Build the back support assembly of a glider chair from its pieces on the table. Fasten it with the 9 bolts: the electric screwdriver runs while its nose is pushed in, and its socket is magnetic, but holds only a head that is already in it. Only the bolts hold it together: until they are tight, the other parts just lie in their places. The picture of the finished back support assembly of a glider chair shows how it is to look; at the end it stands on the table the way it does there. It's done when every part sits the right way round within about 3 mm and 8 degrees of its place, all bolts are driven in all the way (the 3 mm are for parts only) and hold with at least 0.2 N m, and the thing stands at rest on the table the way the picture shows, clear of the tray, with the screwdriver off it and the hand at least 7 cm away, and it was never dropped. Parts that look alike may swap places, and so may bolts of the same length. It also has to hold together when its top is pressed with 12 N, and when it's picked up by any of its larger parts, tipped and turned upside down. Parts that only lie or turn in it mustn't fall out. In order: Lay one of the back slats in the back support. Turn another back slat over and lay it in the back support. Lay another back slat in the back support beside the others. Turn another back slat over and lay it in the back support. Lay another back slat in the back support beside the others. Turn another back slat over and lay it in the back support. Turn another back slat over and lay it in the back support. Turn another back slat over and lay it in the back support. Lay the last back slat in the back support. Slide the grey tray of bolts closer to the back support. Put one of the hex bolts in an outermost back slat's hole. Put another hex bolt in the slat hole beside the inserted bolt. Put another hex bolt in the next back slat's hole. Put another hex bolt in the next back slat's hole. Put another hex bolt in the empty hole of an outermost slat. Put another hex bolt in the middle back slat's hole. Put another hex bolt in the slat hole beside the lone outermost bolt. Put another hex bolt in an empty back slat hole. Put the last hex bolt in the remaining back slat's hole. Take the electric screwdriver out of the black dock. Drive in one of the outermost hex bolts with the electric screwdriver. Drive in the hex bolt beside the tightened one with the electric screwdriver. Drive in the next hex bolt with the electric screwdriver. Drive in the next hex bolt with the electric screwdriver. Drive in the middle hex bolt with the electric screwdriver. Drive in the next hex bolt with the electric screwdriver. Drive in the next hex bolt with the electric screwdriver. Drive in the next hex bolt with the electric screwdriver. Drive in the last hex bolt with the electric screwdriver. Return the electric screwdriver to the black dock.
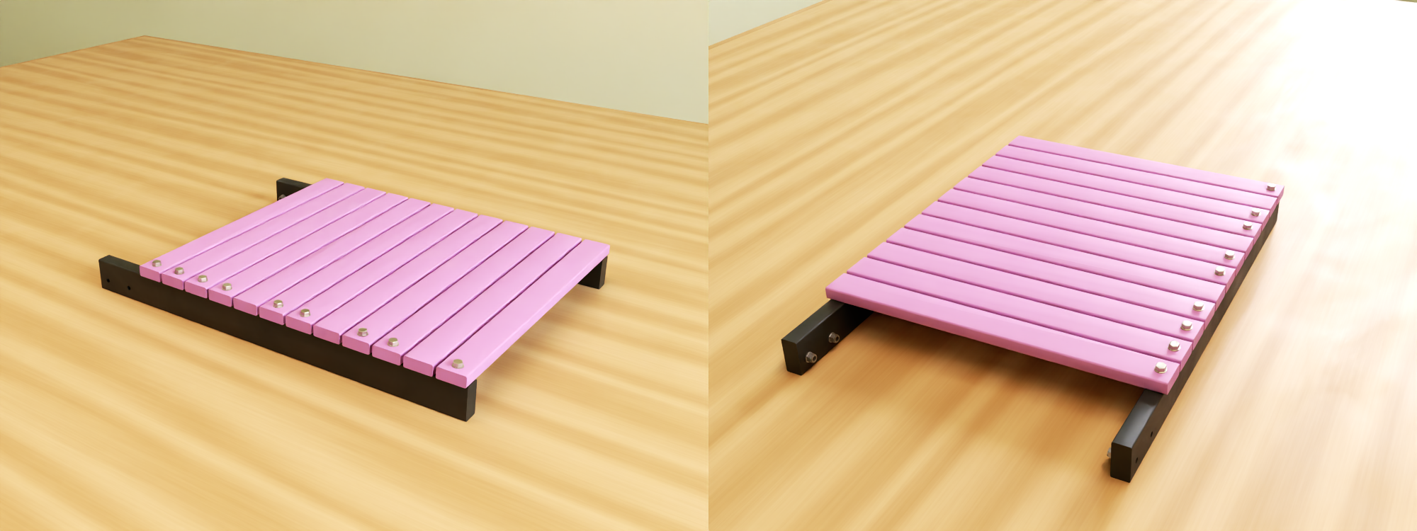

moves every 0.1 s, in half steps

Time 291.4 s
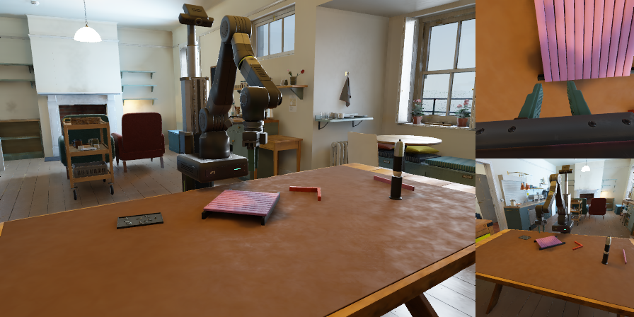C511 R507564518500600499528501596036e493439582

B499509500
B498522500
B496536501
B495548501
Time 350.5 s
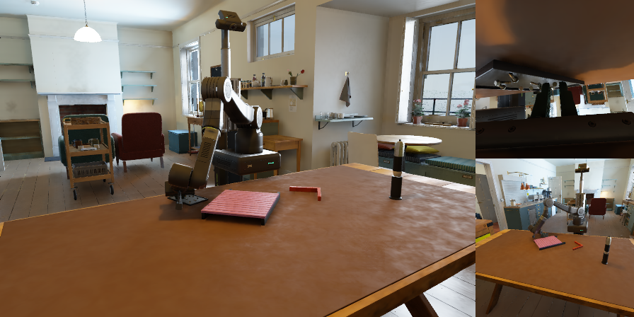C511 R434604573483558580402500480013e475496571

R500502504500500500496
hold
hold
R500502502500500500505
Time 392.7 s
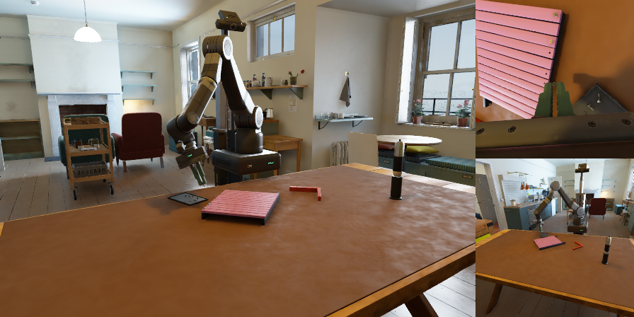C511 R462584547536592485407535493006e476454598

R523500477485438521500
R521502475485436521500
R521506475487436521500
R519508477487438521500
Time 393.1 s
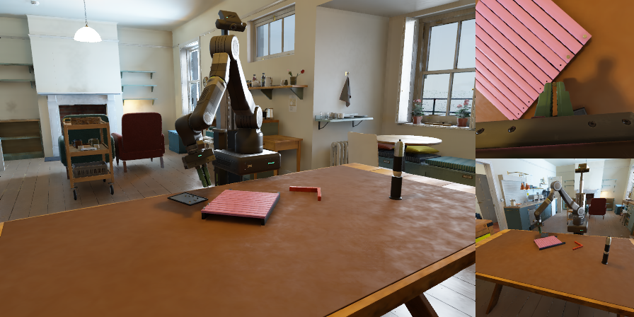C511 R466584541527596491417518447006e483455594

R519510477487438521500
R517512479489438519500
R515514483493440518500
R511514487495446516500
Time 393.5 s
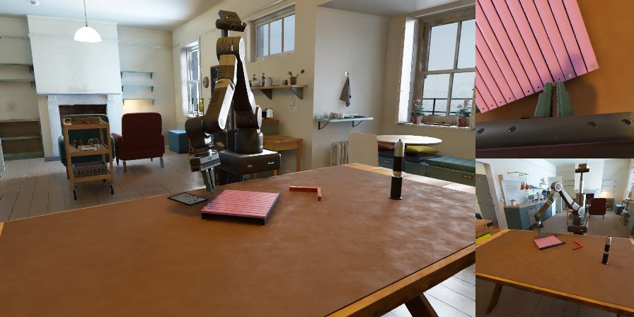C511 R470587536517598494448503414006e489457590

R509514491495456512500
R506514494496470508500
R504516498500484504500
R504514500502492502500
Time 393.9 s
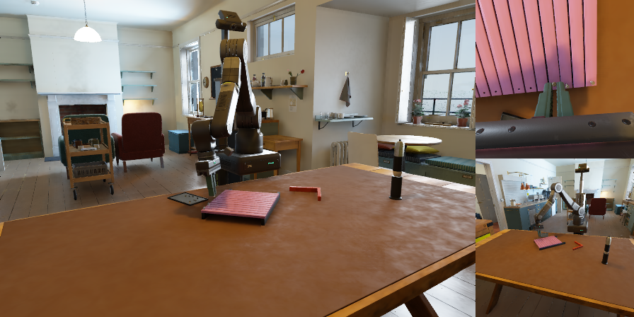C511 R471591534511599496470499405006e492460588

hold
hold
hold
hold
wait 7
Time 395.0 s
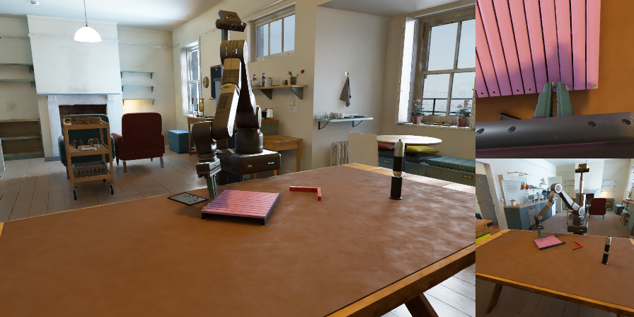C511 R472592534511599497472500404006e492460587

R494506504498500500500
R488512507496498500500
R490510507
R498502504498500500500
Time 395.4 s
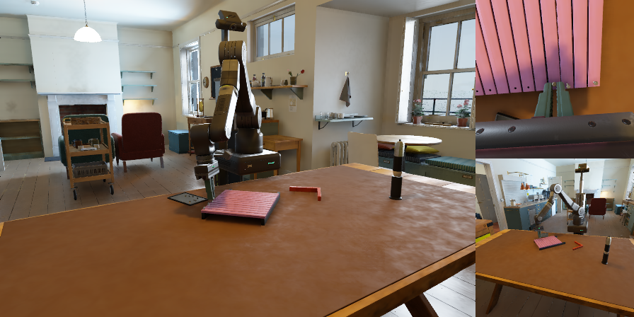C511 R470594535511599495472498404006e491461586

hold
hold
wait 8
R498500502
R494502502
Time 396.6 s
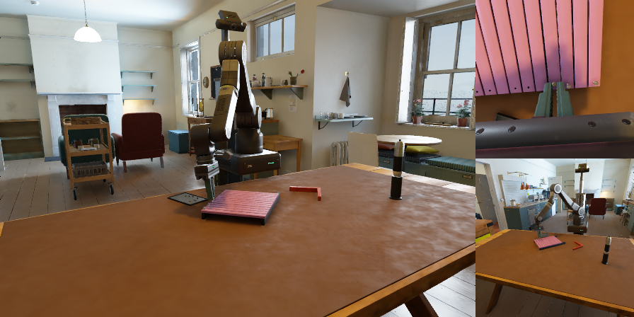C511 R470594535511599495472498404006e491461586

R492504502
R494502504
R498502504
R500502504
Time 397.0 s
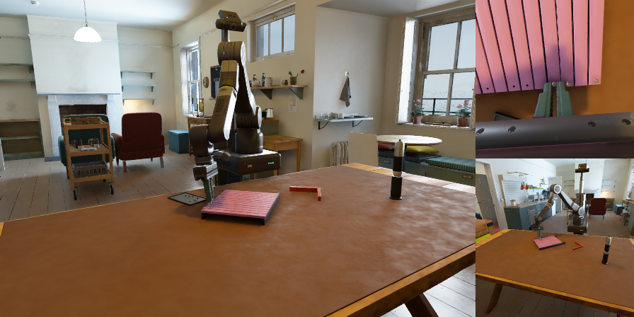C511 R469595535511599495472498404006e490462586

R500504502
hold
R500500502
R502500502
R502500502500500498500
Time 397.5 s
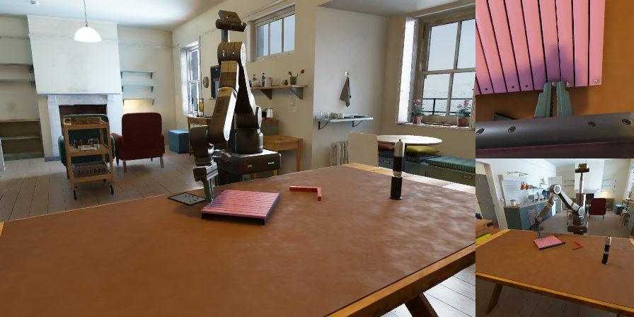C511 R469596535511599495472498404006e490462586

R502500502498500494500
R500500502495500488500
R498500502495500482500
R498500502493500478500
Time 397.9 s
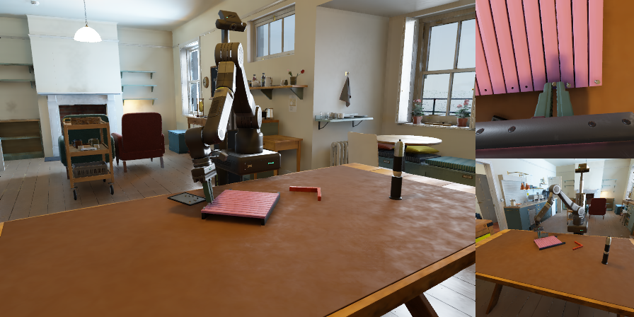C511 R469596535519598492472498404006e486463586

R498498502493500478500
R500498502493500478500
R500500504493500478500
R498502504495500478500
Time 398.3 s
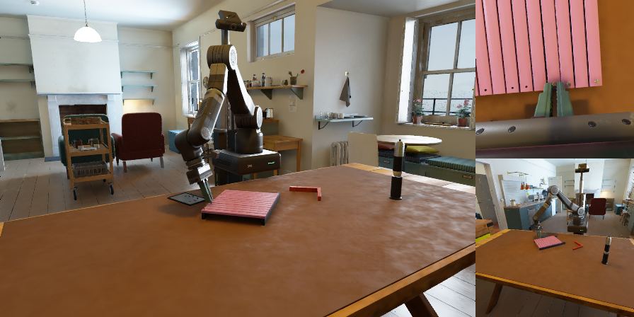C511 R468597535535593487472497404006e479465587

R498502504495500482500
R500502502495500488500
R500498502
hold
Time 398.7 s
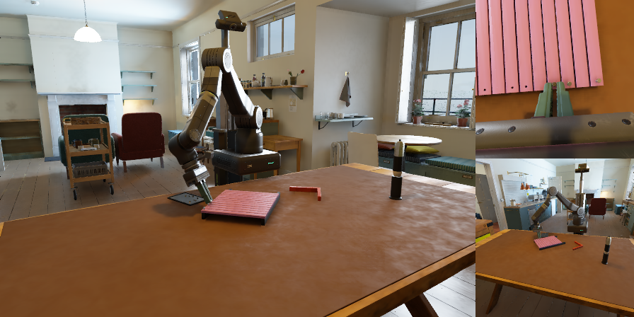C511 R468597535543589485471498404006e475467586

hold
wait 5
R500500502500500500515
R500500502500500500506
hold
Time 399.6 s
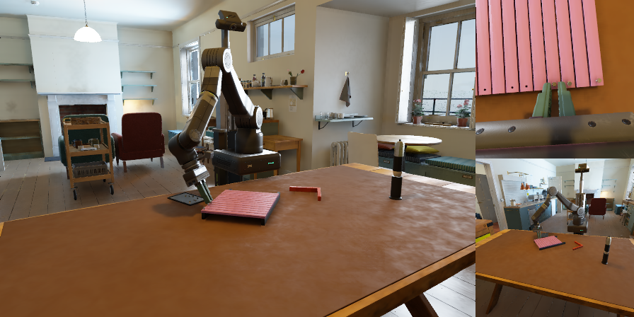C511 R468597535543589485471498404020e475468586

hold
hold
hold
hold
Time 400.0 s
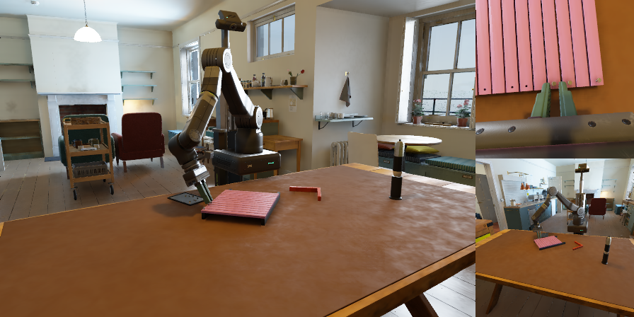C511 R468597535543589485471498404012e475467586

hold
hold
hold
hold
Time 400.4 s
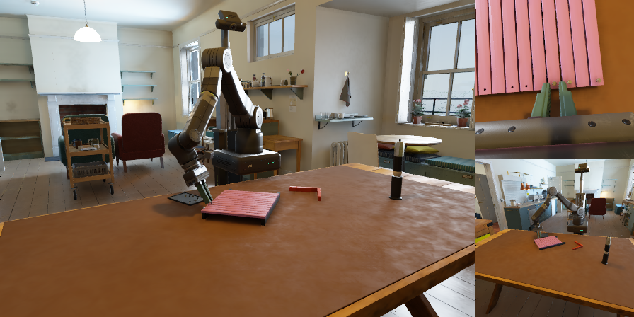C511 R468597535543589485471498404012e475467586

hold
hold
hold
R500490506500502500500
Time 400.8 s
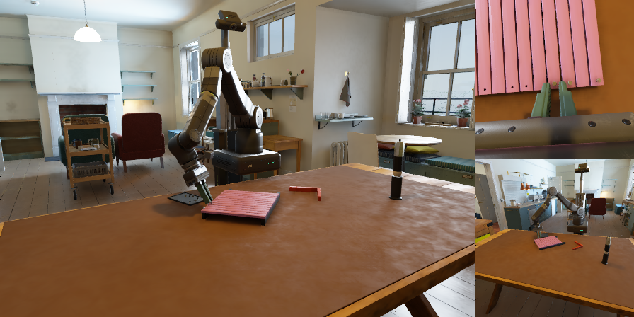C511 R468597535543589485471498404012e475467586

R499478510500506498507
R497476512504520494500
R495482516509536487500
R495488522515548483500
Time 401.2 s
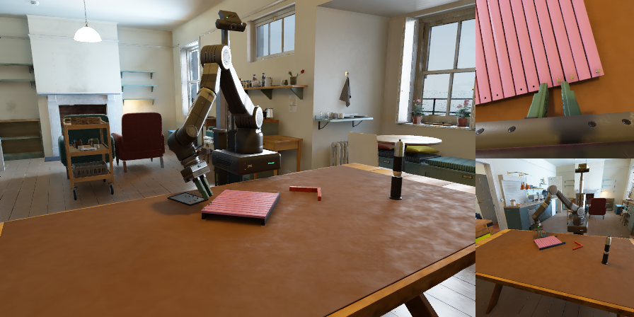C511 R467594538545588482458502409019e474464590

R494488526519554479500
R494490528521558477500
R492494531521560475500
R492498533522558475500
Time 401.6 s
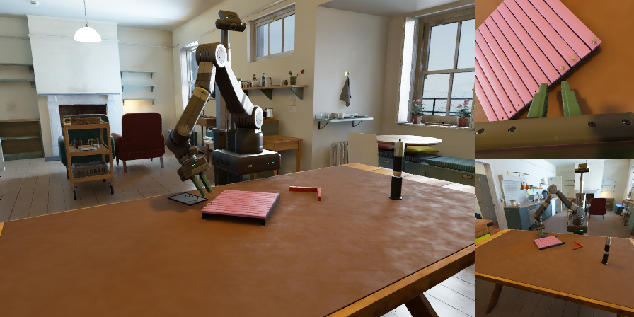C511 R465592544550582473424527441019e469462594

R490498533522558473500
R490498533522556473500
R490498533522556473500
R490500533522556471500
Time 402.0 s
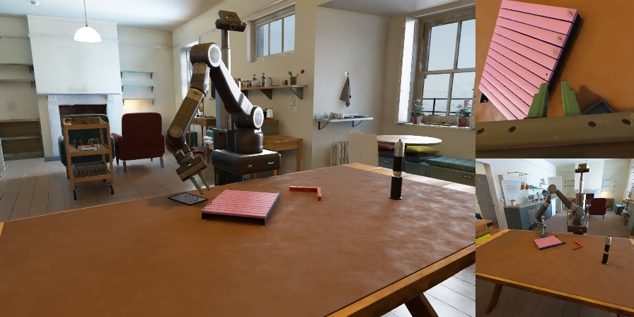C511 R463592551553577464415550483019e463461598

R488500533522556471500
R488500531522554471500
R492502531522554469500
R492502531524554468500
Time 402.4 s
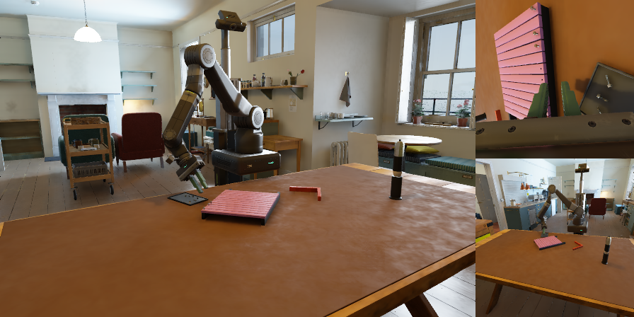C511 R461593557553572454431568526019e456461602

R490502531524554466500
R488502531522554467500
R486504531522552467500
R488504531522552465500
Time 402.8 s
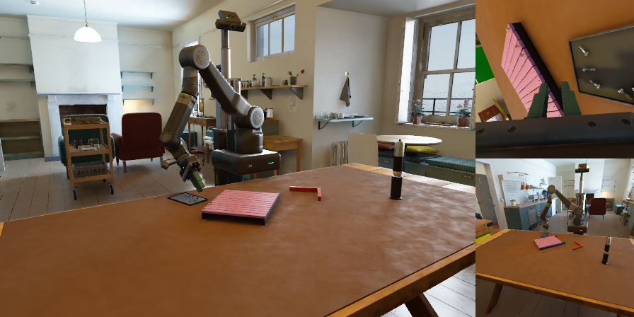C511 R458593564550567446467573560019e450462607

R490504529520552465500
R492504527520552465500
R489504525520552463500
R487504525520552463500
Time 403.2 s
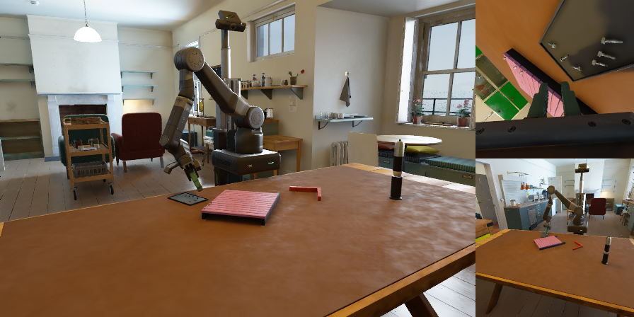C511 R455595569545563436514565574019e444464612

R487502523520552461500
R489502523518550461500
R491504523518550461500
R493506520518550459500
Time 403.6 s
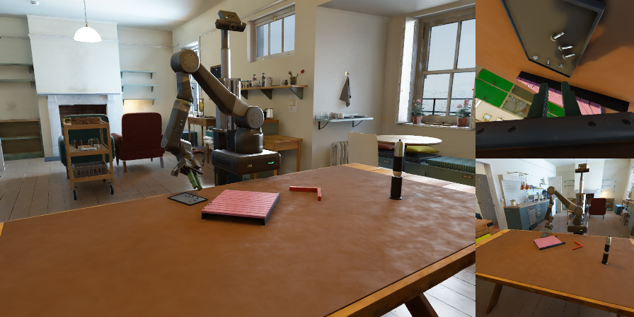C511 R453595574537560429558544568019e438465617

R493508518516550459500
R491506517514548459500
R493506512514546461500
R494506508512538465500
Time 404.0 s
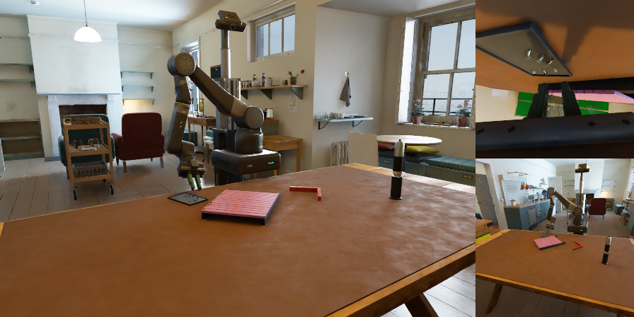C511 R451597577529558424588516545019e434468621

R498506506508530471500
R498504504507524480500
R500502502505516486500
R502500500502508492500
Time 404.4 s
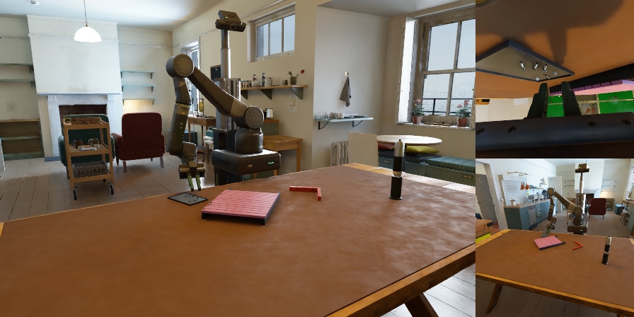C511 R450598578525558422595500531019e432469622

hold
hold
hold
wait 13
R504502496500500500494
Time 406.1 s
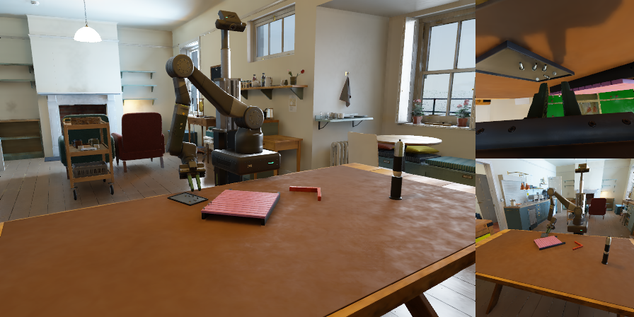C511 R450598578525557422595500531019e432470622

R505506488500498500500
R507510482500496502500
R509512479500494502504
R509514481500494500500
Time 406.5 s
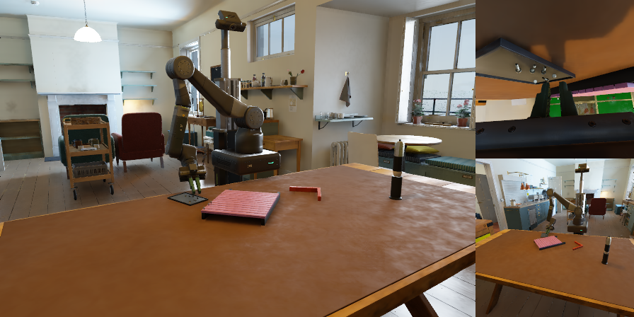C511 R452600574528557423594501534013e432471618

R507514484500494500500
R505512490500496500500
R506508496
R504506498
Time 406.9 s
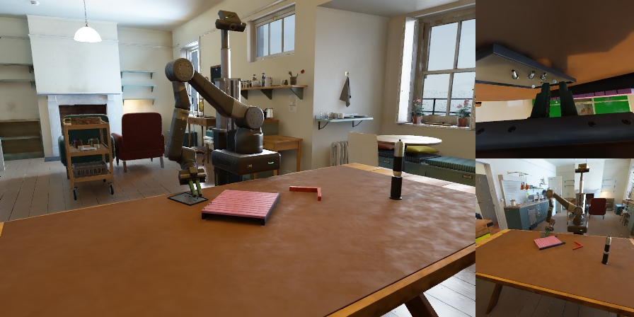C511 R453603572530557424593500537013e432474615

R504506498
R502506500
R502504500
hold
hold
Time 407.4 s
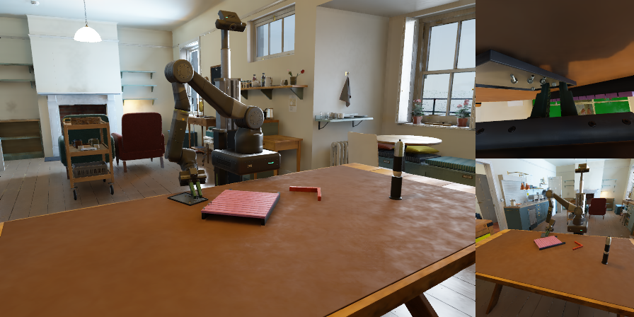C511 R453604572530557424593500537013e432475614

R502500500500500500496
hold
hold
R502500500500500502505
hold
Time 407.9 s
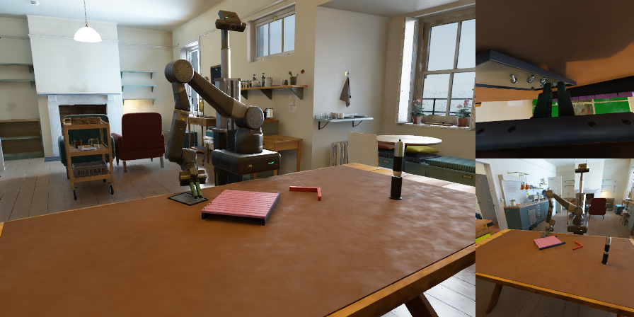C511 R453604571529557424593501537008e432475614

R502500500502500500492
hold
hold
hold
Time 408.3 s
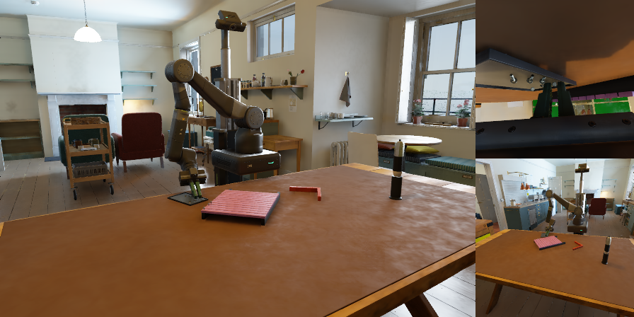C511 R453604571530558424593500537007e432475614

hold
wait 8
R502496500
R504484498498498502500
R508466496498494504500
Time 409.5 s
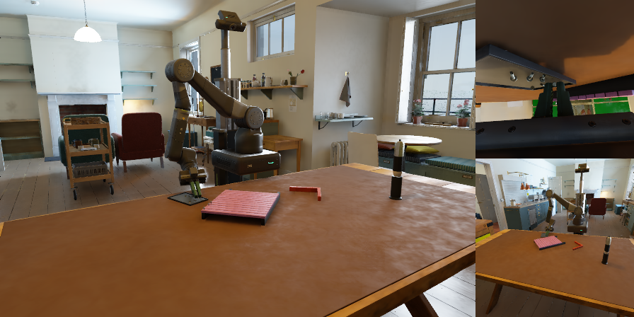C511 R453603571530558424593501537006e433474615

R519450487504478508500
R535442478515462509500
R548444469525450513500
R552452465531448518500
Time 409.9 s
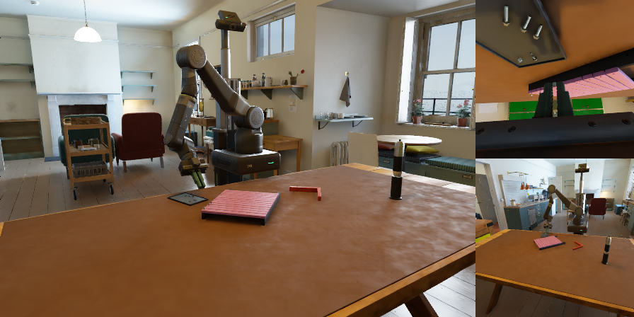C511 R459591567543566439581502559006e449459611

R552462461534450524500
R550474461532454530500
R550484461532460534500
R548492459530464536500
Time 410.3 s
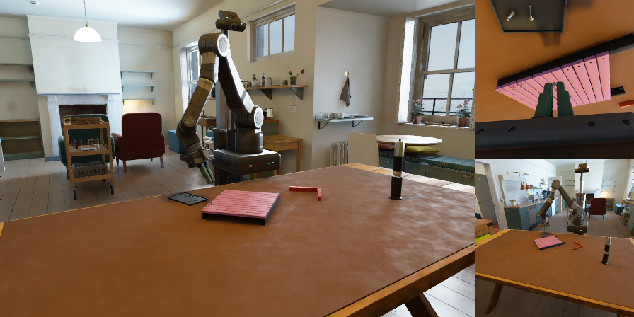C511 R469585559542586472557499582006e474450604

R547498455527468542500
R543504453525472547500
R539510454519476551500
R534516458515478551500
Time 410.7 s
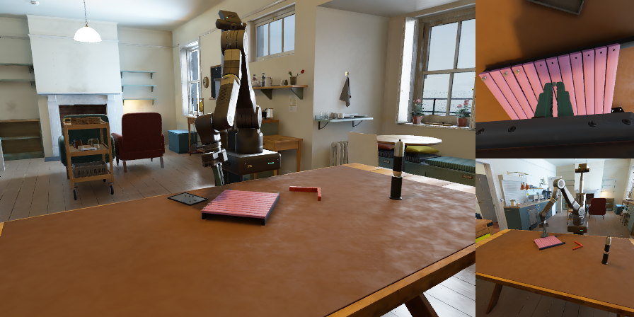C511 R479586548515599496538498592006e495450596

R526522466511482545500
R519526475506488536500
R509526487503494522500
R504520498501496510500
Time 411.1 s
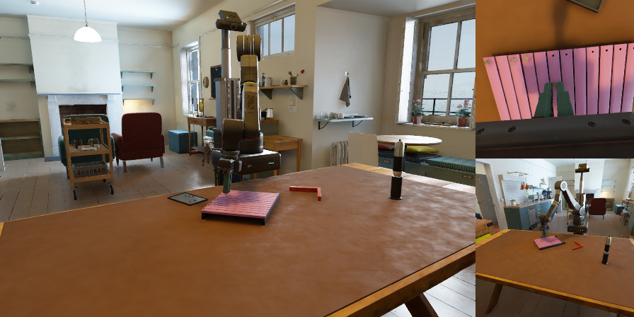C511 R483591542489599502529501596006e507456589

R500510502
R500502504500500500500
hold
hold
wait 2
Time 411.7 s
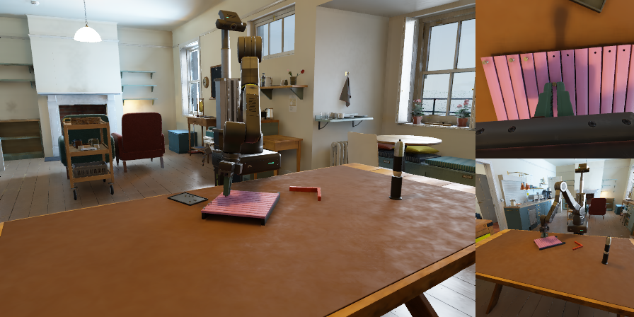C511 R483593542488599502528501596006e507457588

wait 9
R494500504
R481500509
R467502514
R455502517498500500500
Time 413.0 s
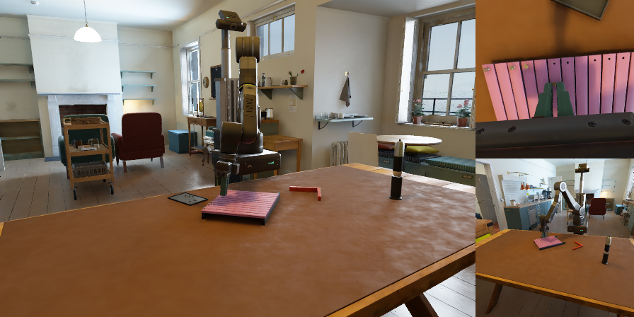C511 R479593543488599502528501596006e505457588

R455504517
R465502514498500502500
R481500511
hold
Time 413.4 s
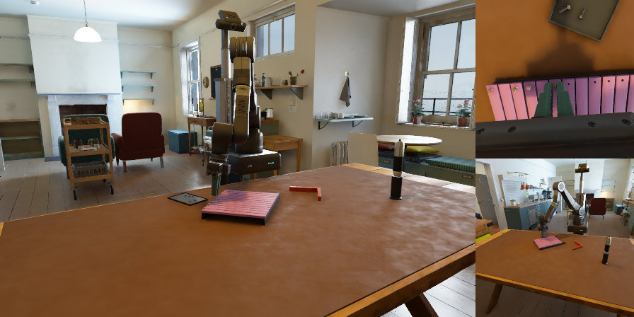C511 R472594546487599501528503596006e500457589

R498498502
hold
hold
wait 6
R506502502
